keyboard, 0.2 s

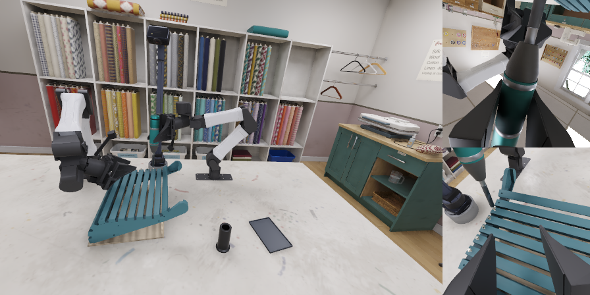R -310 382 683, 66 51 55, 67 -6 -74, 62. L -258 312 793, -58 4 -81, 81 3 -58, 38. Camera 556, 4 37 93, 99 -11 0

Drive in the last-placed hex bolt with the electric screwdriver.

L> a2 f4 l1 x10
